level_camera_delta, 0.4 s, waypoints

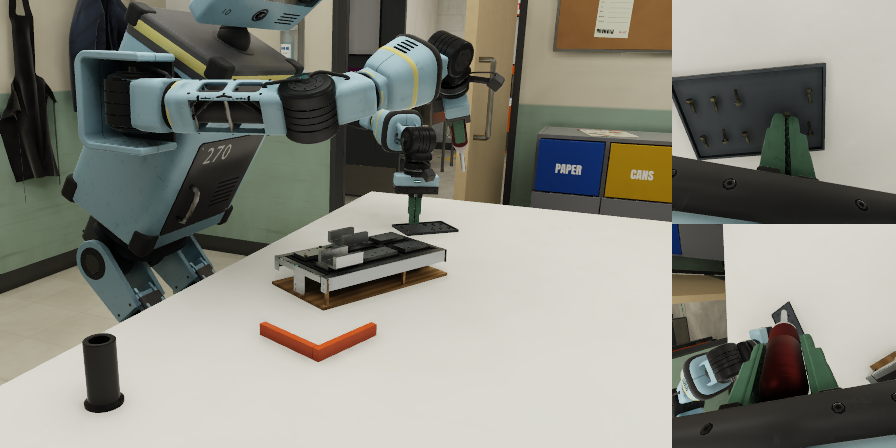R 264 136 1331, 26 74 62, 4 63 -78, 34. L 211 395 1567, -1 100 -1, -100 -1 -1, 2. Base. Camera 422, 0 25 97, 100 -2 0

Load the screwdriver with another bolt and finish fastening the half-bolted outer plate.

R500499500500500500467 L554419450464523510498 B500500500
